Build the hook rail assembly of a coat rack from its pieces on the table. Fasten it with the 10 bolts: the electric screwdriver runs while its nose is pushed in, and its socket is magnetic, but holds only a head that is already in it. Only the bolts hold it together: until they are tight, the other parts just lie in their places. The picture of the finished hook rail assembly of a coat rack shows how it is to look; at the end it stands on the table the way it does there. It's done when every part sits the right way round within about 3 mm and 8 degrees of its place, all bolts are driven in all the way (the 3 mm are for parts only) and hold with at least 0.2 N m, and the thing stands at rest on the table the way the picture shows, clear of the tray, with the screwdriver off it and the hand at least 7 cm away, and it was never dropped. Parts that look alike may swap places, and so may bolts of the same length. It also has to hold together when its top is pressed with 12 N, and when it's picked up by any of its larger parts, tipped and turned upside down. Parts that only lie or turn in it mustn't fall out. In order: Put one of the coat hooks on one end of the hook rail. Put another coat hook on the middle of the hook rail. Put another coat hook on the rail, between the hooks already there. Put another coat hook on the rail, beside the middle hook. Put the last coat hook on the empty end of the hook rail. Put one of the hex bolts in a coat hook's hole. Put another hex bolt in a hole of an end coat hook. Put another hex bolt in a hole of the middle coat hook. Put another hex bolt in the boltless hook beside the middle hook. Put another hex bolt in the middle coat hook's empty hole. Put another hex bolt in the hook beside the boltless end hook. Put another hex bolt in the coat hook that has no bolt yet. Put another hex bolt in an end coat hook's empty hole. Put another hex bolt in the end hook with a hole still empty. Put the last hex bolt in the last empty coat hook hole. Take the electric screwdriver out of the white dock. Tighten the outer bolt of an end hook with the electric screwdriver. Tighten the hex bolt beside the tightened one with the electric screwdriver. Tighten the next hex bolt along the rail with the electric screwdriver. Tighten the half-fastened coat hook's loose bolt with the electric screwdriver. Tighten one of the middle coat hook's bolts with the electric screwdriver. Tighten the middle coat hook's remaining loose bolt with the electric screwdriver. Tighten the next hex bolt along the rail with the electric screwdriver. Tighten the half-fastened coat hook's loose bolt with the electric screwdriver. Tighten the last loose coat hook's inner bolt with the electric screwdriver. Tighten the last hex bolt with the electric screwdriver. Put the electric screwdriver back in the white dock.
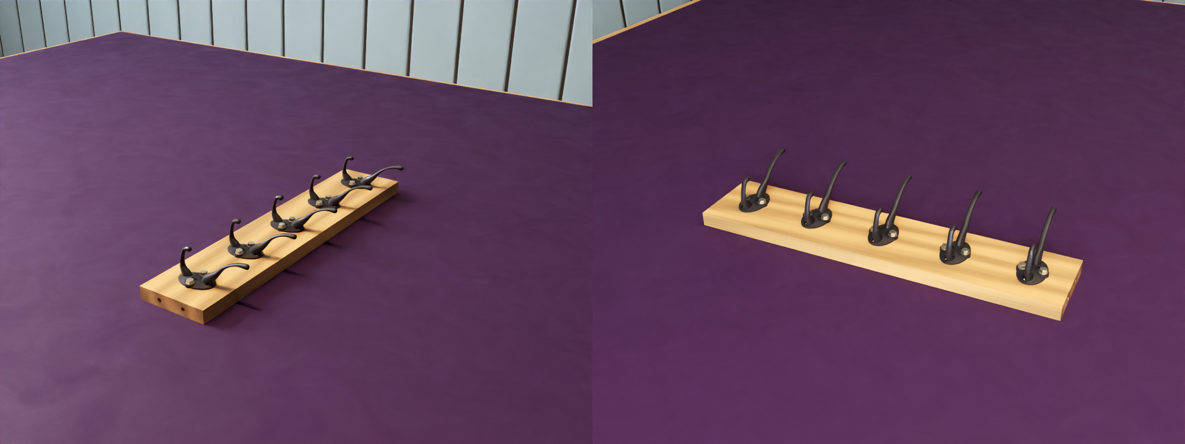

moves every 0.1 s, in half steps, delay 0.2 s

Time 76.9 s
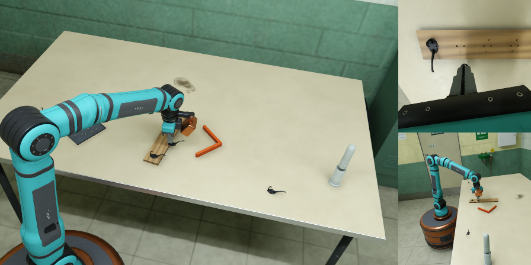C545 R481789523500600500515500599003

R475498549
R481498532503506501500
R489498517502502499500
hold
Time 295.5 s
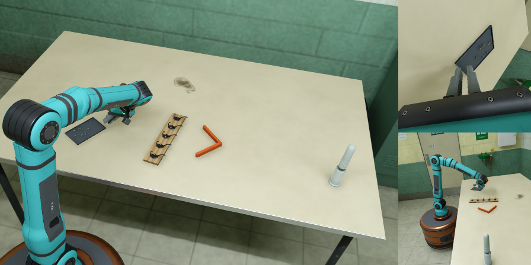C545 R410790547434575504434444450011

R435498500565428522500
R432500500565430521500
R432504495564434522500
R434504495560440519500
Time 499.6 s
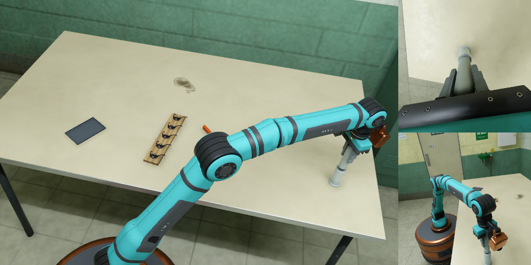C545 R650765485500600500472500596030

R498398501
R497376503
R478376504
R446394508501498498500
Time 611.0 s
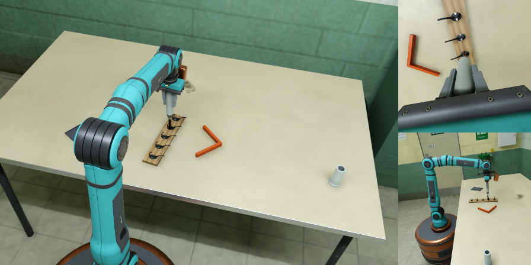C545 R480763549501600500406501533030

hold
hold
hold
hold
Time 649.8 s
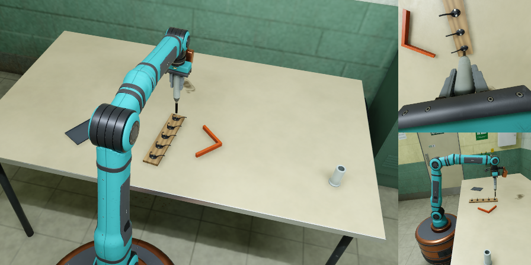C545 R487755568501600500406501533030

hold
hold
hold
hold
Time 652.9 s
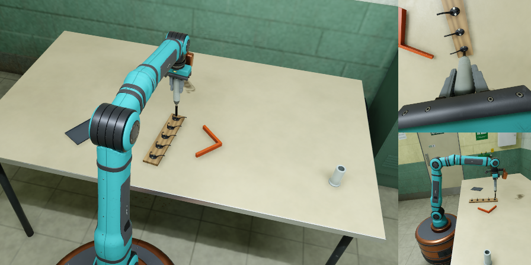C545 R487760568501600500406501533030

R501510497
R501510497
R501512497
R501514497
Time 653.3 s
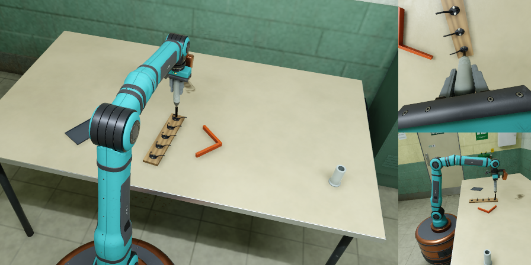C545 R487761568501600500406501533030

R499514498
R499512498
R499512498
hold
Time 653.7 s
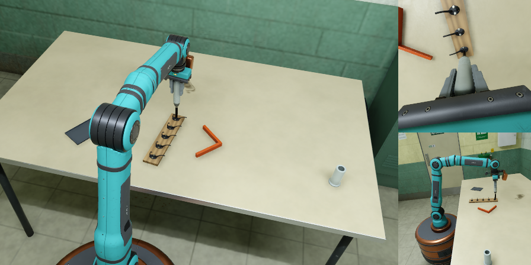C545 R487763568501600501406501533030

R502514499
hold
hold
hold
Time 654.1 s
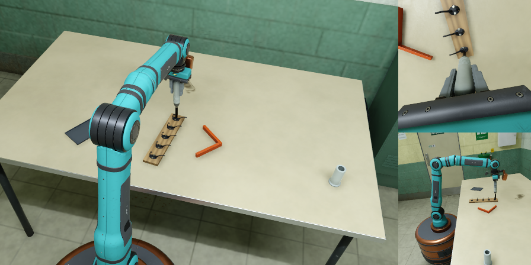C545 R487763568501600501406501533030

R499512498
hold
hold
hold
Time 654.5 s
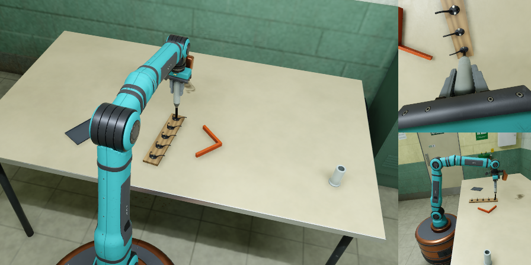C545 R487763568501600500406501533030

hold
hold
hold
hold
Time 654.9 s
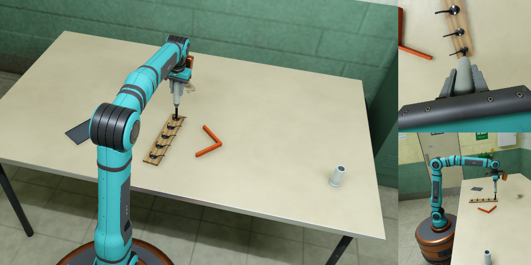C545 R487763568501600500406501533030

hold
hold
hold
hold
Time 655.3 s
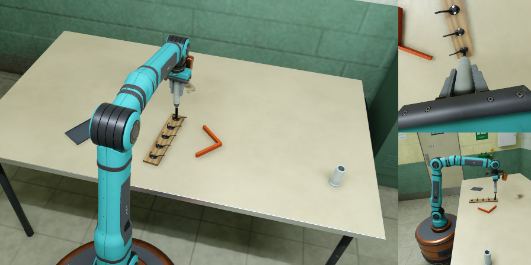C545 R487763568501600500406501533030

hold
hold
hold
hold
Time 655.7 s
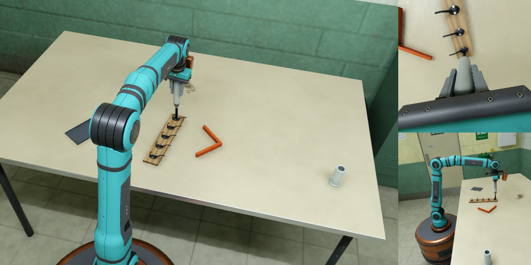C545 R487763568501600500406501533030

hold
hold
hold
hold
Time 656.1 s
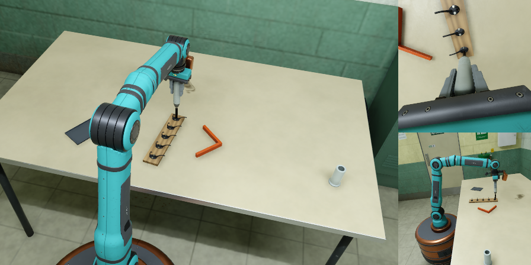C545 R487764568501600500406501533030

hold
hold
hold
hold
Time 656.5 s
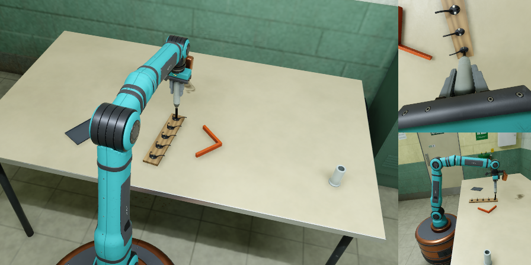C545 R487764568501600500405501532030

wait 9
R501502497
R501498497
R499492498
R499492498
hold
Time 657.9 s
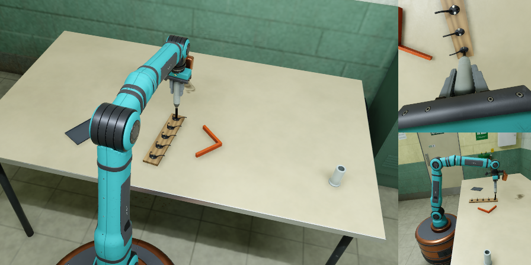C545 R487763568501600500406501533030

hold
R499502496
R499506498
R501510497
R501510497
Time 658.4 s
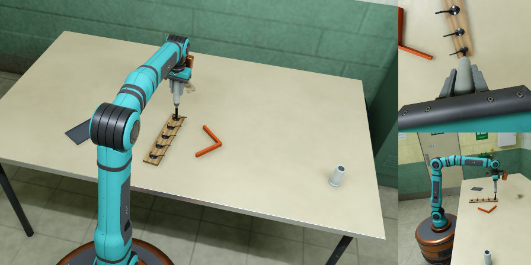C545 R487763568501600500406501533030

R501510497
hold
hold
hold
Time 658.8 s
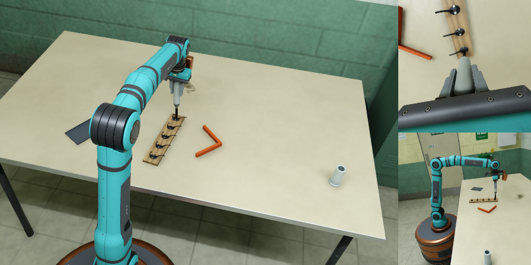C545 R487764568501600500405501532030

hold
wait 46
R501500497
R501494497498500501500
R503490503494500502500
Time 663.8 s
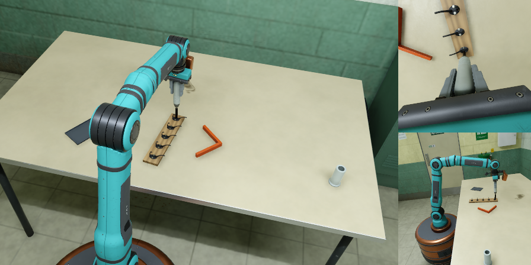C545 R487764568501600501406501533030

R506492511489500504500
R511498524479500505500
R515500537471500508500
R519504548464500513500
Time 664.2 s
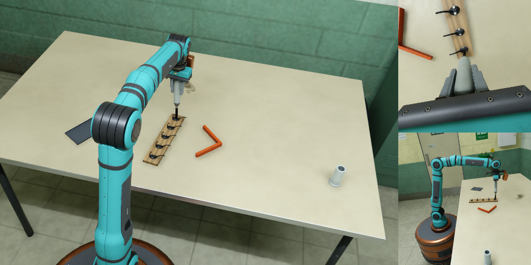C545 R487763569499600497405501533030

R519508553460500514500
R518512551460500514500
R515512543464500513500
R511510530475500509500
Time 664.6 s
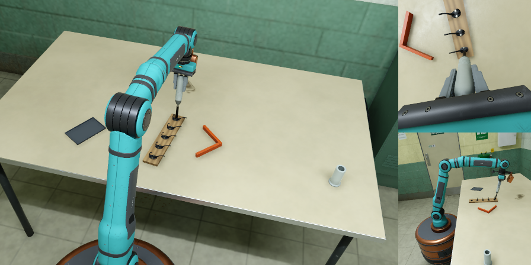C545 R490764576492597476405501532030

R508504516487500505500
R502492506498500501500
R499484498504500499500
R496476489511500496500
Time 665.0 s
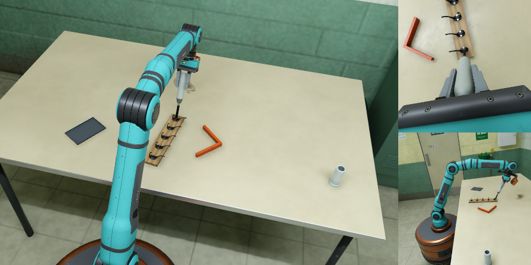C545 R491765581488591461405501532030

R493470479517500494500
R491466467525500491500
R489466462530500489500
R487466458534500488500
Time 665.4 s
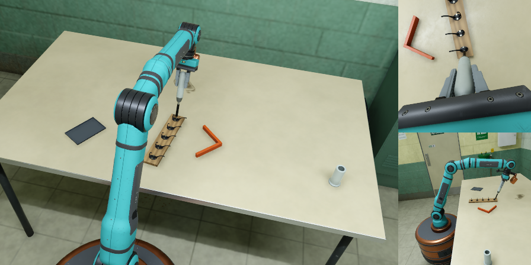C545 R491763580490594467405501532030

R485466457534500488500
R485468458532500489500
R486470460531500491500
R491476467527500493500
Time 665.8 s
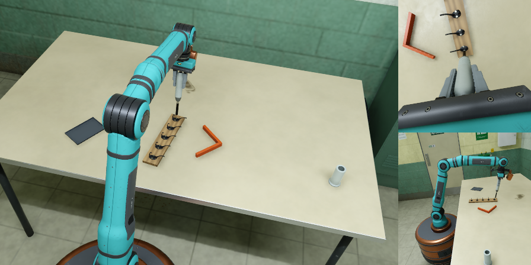C545 R489758573496599484405501532030

R494478472521500493500
R501474478513500495500
R512470481508502497500
R537468474502504499500
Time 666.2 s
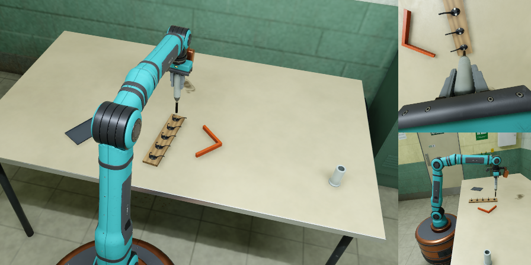C545 R487755569500600498406501533030

R563472463500508500500
R590478450500512500500
R611484442500516500500
R621484437500516500500
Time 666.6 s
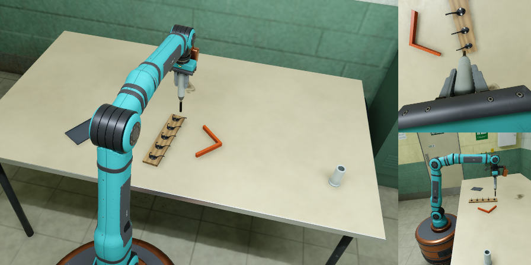C545 R493751565501600500406501535030

R627484436500516500500
R628482434499516498500
R628482433499516498500
R627486432499516498500
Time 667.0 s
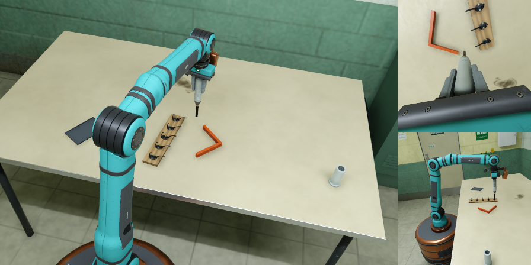C545 R512749556500600500410500543030

R626488431500516500500
R628488431500514500500
R628486429499514498500
R627486431501514497500
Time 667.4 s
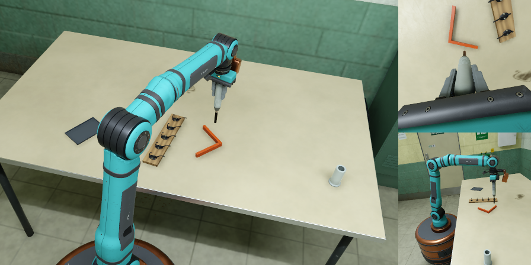C545 R532747545500600500414500551030

R626488433499514498500
R625490435499512498500
R625488435500512500500
R624488432500512500500
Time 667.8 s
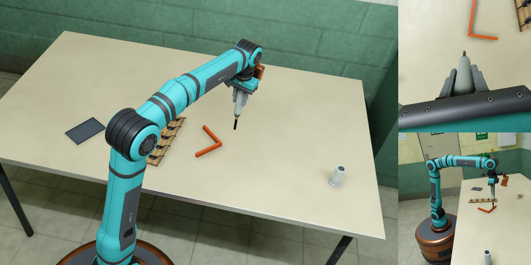C545 R552746535501600500418501557030

R624488432500512500500
R625490433499510498500
R625490435500510497500
R625490435499510498500
